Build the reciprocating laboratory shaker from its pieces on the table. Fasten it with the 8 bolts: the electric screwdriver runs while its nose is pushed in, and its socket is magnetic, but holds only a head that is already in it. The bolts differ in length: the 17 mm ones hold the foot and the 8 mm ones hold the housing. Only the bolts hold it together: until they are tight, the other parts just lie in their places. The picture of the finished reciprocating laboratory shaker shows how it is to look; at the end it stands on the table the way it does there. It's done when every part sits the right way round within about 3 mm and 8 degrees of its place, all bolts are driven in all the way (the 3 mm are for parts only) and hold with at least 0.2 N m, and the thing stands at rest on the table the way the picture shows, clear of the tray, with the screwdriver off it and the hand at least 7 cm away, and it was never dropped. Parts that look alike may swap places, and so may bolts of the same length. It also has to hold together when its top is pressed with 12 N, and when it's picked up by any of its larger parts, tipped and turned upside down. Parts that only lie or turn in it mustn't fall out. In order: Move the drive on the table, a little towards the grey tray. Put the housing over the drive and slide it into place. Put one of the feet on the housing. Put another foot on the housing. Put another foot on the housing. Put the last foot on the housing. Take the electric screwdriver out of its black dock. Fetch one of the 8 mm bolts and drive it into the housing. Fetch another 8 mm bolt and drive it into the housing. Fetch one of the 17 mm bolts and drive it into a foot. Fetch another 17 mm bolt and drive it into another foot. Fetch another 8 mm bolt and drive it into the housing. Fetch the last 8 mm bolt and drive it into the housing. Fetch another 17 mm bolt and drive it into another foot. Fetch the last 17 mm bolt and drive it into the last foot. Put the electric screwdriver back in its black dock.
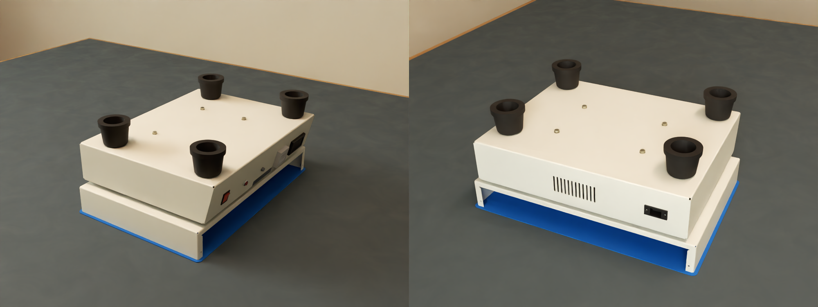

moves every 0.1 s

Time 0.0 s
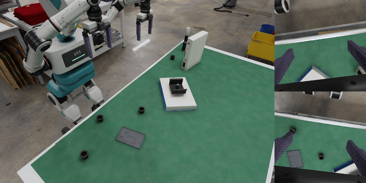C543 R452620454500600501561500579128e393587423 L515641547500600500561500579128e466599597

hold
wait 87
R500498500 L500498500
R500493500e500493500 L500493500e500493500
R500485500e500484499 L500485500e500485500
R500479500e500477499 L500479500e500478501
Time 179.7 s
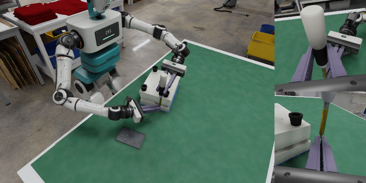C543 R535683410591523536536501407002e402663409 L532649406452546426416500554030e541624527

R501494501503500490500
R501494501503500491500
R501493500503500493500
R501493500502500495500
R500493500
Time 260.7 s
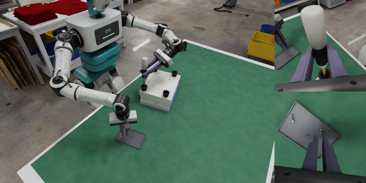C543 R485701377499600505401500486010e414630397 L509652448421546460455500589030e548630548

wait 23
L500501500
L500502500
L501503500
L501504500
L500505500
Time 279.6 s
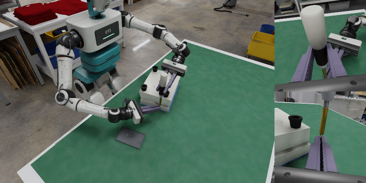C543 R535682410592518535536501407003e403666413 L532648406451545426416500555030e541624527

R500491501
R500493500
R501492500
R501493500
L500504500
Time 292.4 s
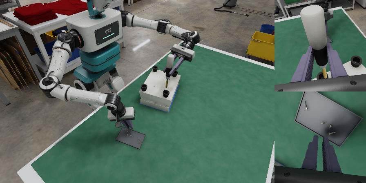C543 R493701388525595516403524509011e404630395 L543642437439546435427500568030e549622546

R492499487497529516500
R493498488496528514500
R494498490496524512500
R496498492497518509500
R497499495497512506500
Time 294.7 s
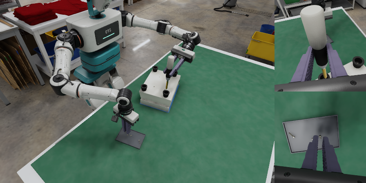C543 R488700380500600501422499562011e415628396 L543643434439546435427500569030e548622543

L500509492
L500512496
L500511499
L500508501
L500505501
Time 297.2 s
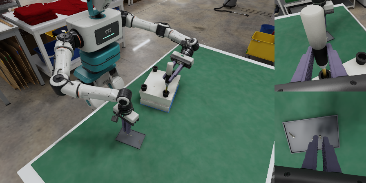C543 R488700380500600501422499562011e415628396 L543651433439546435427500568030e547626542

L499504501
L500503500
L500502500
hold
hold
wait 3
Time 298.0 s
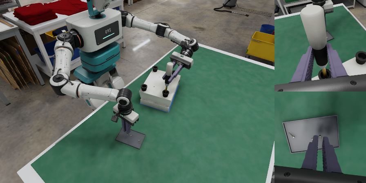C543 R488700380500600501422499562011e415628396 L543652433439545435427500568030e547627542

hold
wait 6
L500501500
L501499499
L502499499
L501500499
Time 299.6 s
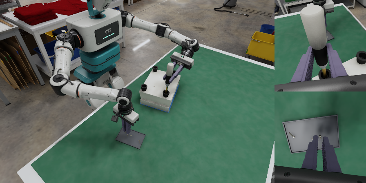C543 R488700380500600501422499562011e415628396 L543652433439546435427500568030e547627541

L498500501
L500500502
L501500502
L502500500
L502500499
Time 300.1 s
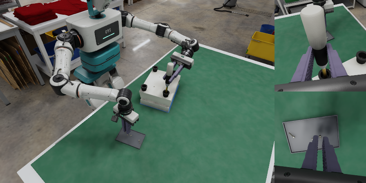C543 R488700380500600501422499562011e415628396 L543652433439545435427500568030e547627542

L500501498
L499501500
hold
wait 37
L500502500
hold
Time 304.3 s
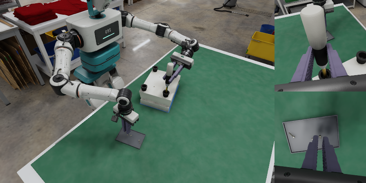C543 R488700380500600501422499562011e415628396 L543652433439545435427500568030e547627541

L501503500
L501505500
L500506500
L500505500
L500505500
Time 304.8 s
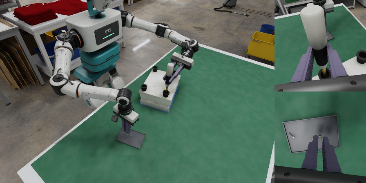C543 R488700380500600501422499562011e415628396 L543653433439545435427500568030e547627541

L500506500
hold
hold
hold
hold
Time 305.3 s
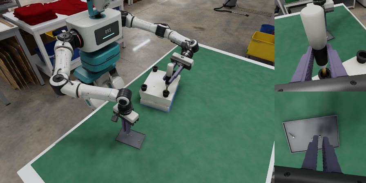C543 R488700380500600501422499562011e415628396 L543653433439545435427500568030e547628541

hold
hold
hold
hold
hold
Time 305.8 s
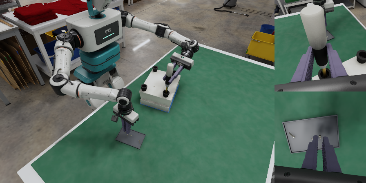C543 R488700380500600501422499562011e415628396 L543653433439545435427500568030e547628541

hold
hold
hold
hold
hold
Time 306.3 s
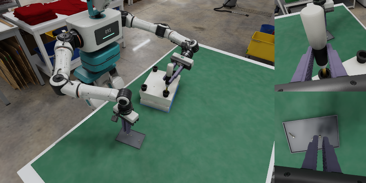C543 R488700380500600501422499562011e415628396 L543653433439545435427500568030e547628541

L500505500
L500507500
hold
hold
hold
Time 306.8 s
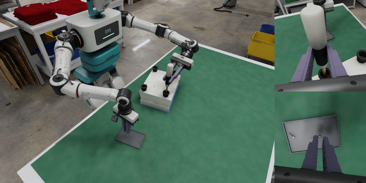C543 R488700380500600501422499562011e415628396 L543653433439545435427500568030e547628541

hold
L500506500
hold
L500506500
hold
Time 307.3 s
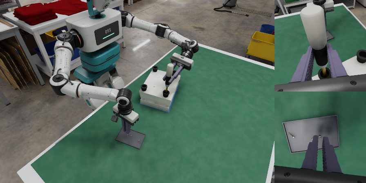C543 R488700380500600501422499562011e415628396 L543654433439545435427500568030e547628541

hold
L500506500
hold
hold
hold
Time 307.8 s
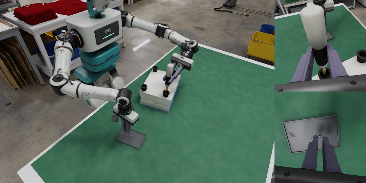C543 R488700380500600501422499562011e415628396 L543654433439545435427500568030e547628541

L500506500
hold
hold
L500506500
hold
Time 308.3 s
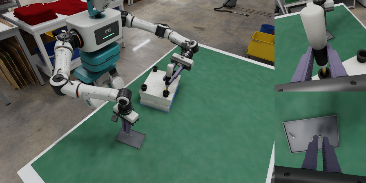C543 R488700380500600501422499562011e415628396 L543654433439545435427500568030e547628541

hold
L500506500
hold
hold
L500506500
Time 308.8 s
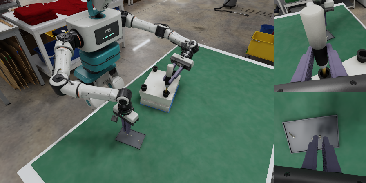C543 R488700380500600501422499562011e415628396 L543654433439545435427500568030e547628541

hold
L500506500
hold
hold
L500506500
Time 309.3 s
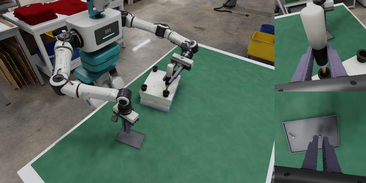C543 R488700380500600501422499562011e415628396 L543654433439545435427500568030e547628541

hold
L500506500
hold
L500506500
hold
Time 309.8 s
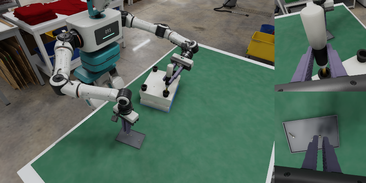C543 R488700380500600501422499562011e415628396 L543654433439545435427500568030e547628541

L500506500
hold
L500506500
hold
hold
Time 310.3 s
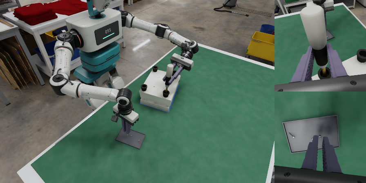C543 R488700380500600501422499562011e415628396 L543655433439545435427500568030e547628541

L500506500
hold
hold
L500506500
hold
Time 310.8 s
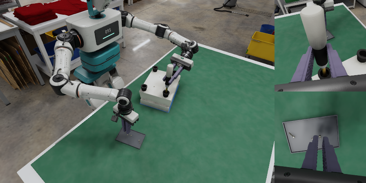C543 R488700380500600501422499562011e415628396 L543655433439545435427500568030e547628541

hold
hold
hold
hold
hold
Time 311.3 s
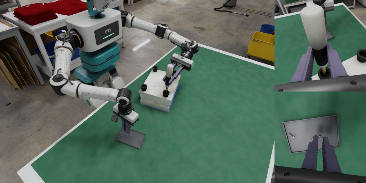C543 R488700380500600501422499562011e415628396 L544655433439545435427500568030e547628541

hold
hold
hold
hold
hold
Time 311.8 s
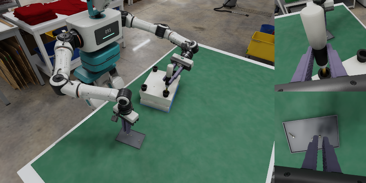C543 R488700380500600501422499562011e415628396 L543655433439545435427500568030e547628541

hold
hold
hold
hold
hold
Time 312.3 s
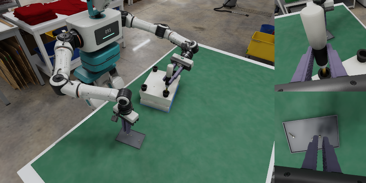C543 R488700380500600501422499562011e415628396 L544655433439545435427500568030e547628541

hold
hold
hold
hold
hold
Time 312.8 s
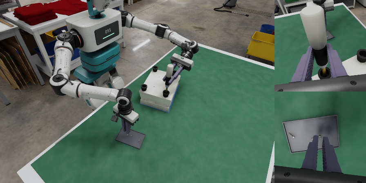C543 R488700380500600501422499562011e415628396 L543655433439545435427500568030e547628541

hold
hold
hold
hold
hold
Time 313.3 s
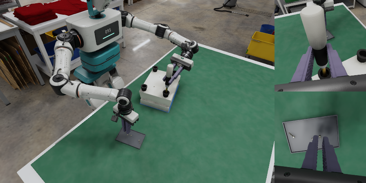C543 R488700380500600501422499562011e415628396 L543655433439545435427500568030e547628541

hold
hold
hold
hold
hold
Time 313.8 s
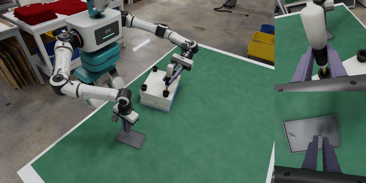C543 R488700380500600501422499562011e415628396 L543655433439545435427500568030e547628541

hold
hold
hold
hold
hold
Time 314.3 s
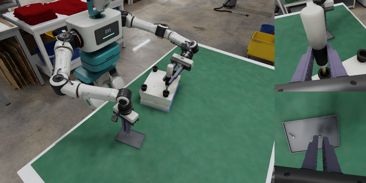C543 R488700380500600501422499562011e415628396 L543655433439545435427500568030e547628541

hold
hold
hold
hold
L500505500
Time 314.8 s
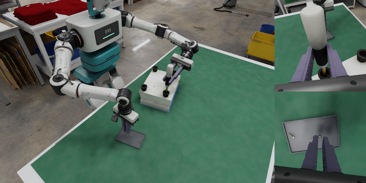C543 R488700380500600501422499562011e415628396 L543655433439545435427500568030e547628541

L500503500
L500498500
L500494500
L500487500
L500479500
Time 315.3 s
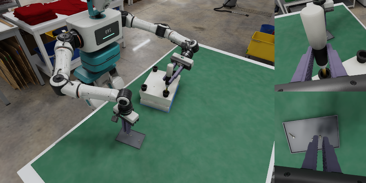C543 R488700380499600501422499562011e415628396 L543653433439546435427499568030e547627541

L499474496
L496479490
L493486480
L490494473
L486503466500498500500
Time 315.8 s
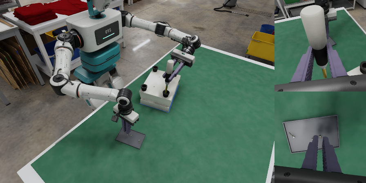C543 R488700380500600501422499562011e415628396 L541644425439546436427499569030e544621532

L484509462500494500500
L484510464499491500500
L486510471499490500500
L490507479499491500500e501503502
L494503487499493500500
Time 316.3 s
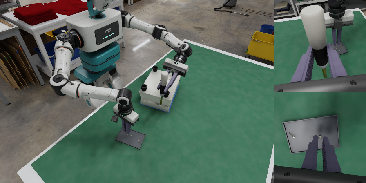C543 R488700380500600501422499562011e415627396 L533649408447546428419499559030e540624526

L498500494
L500500499
hold
L500499501500499500500
hold
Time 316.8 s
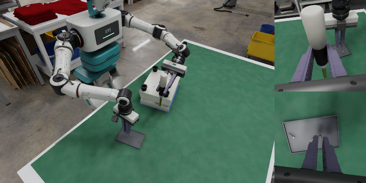C543 R488700380500600501422499562011e415627396 L532649406451545425416500555030e541624527

L500499500500500500500
hold
hold
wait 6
L500499501
hold
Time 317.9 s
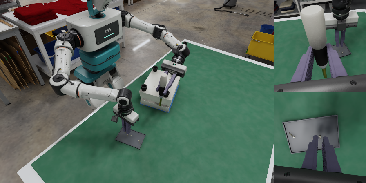C543 R488700380500600501422499562011e415627396 L532649406451546426416500555030e541624527

hold
L500499500
hold
R500502500
R499504499
R499509498
R498512498
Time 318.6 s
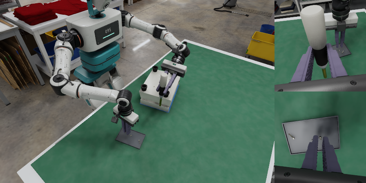C543 R488702380500600501422499562011e415628396 L532649406451546426416500555030e541624527

R498513498
R498513497
R499511499
R499509500
R500507500
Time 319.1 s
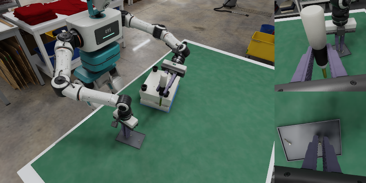C543 R487709379499600501422499562011e415631397 L532649406451546426416500555030e541624527

R500505500
R500503500
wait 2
R500500500500500500497
hold
R500500500500500500508
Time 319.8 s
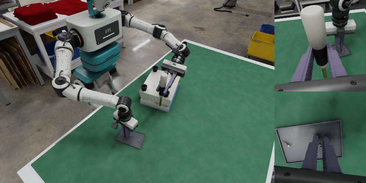C543 R487710379499600501422499562011e415631397 L532649406451546426416500555030e541624527

hold
hold
R500500501500500500497
R500500501500500500497
hold
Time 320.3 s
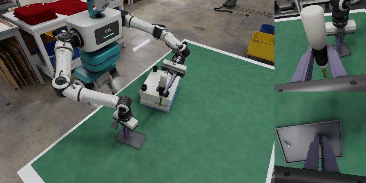C543 R487710379499600501422499562006e415631397 L532649406451546426416500555030e541624527

hold
hold
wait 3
R500499500
R500496500
R499494499
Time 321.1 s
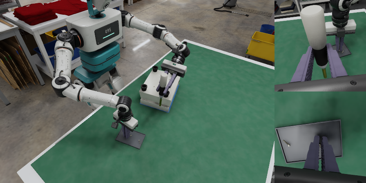C543 R487710379499600501422499562006e415631397 L532649406451546426416500555030e541624527

R496493496
R492495494
R489498492
R490501493
R493505495
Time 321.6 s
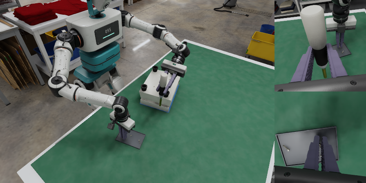C543 R483708376500600501422499562006e412630396 L532649406451546426416500555030e541624527

R496506497
R498505499
R500504500
hold
hold
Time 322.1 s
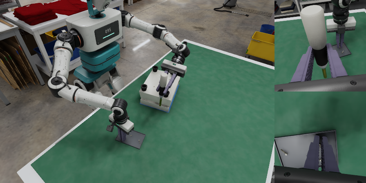C543 R482710375499600501422499562006e411631396 L532649406451546426416500555030e541624527

hold
hold
R500500500500500500507
hold
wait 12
R499498500
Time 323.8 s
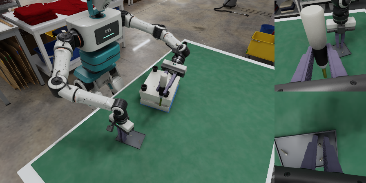C543 R482710375499600501422499562013e411631396 L532649406451546426416500555030e541624527

R500495500
R500491500500499500497
R501489501500494500507
R501488501500489500500
R502490501501483500500
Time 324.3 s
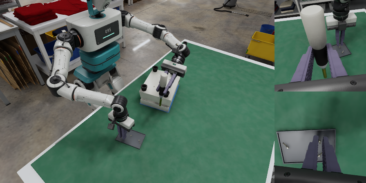C543 R483705375500600501415499552010e411629396 L532649406451546426416500555030e541624527

R502493502502476500500
R503496504501471499500
R504497504501468499500
R504498503501467500500
R504499503501467500500
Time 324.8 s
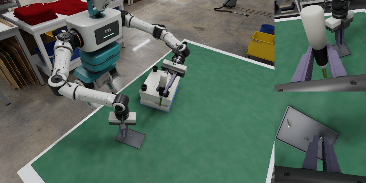C543 R485703377499600503400499496010e413628396 L532649406451546426416500555030e541624527

R503499503501467499500
R503498503501467499500
R504498503500467499500
R504498503500467499500
R504498503500467500500
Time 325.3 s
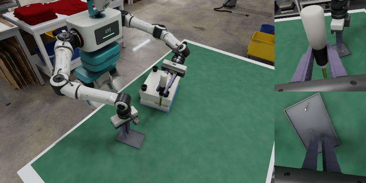C543 R487702378499600503422501437010e415628396 L532649406451546426416500555030e541624527

R503499502500467500500
R503498502499467499500
R504498502499467499500
R504498502499469500500
R503499503499473500500
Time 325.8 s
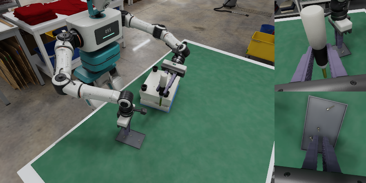C543 R489702380498600501473500404010e417627397 L532649406451546426416500555030e541624527

R502499502500479500500
R501499500500486500500
R501499500500493500500
R501500501
hold
